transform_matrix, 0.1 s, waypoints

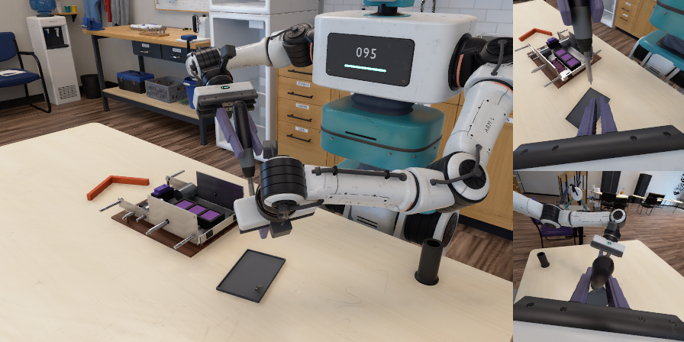R 432 -88 270, 34 78 -52, 92 -40 0, 30. L 462 -11 127, -46 -50 -74, -82 56 13, 9. Base. Camera 990 442 577, -67 -61 -42, -67 74 -1
right matrix: 0.204 0.918 0.340 0.432 0.476 -0.397 0.785 -0.088 0.855 0.002 -0.518 0.270; gripper: 0.030
left matrix: -0.348 -0.818 -0.457 0.462 -0.665 0.559 -0.495 -0.011 0.661 0.132 -0.739 0.127; gripper: 0.009
base: 0.000 0.000 0.000

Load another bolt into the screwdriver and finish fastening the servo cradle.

right matrix: 0.174 0.944 0.281 0.435 0.545 -0.330 0.771 -0.151 0.820 0.019 -0.572 0.268; gripper: 0.000
left matrix: -0.288 -0.893 -0.347 0.469 -0.858 0.401 -0.321 -0.006 0.425 0.205 -0.881 0.108; gripper: 0.010
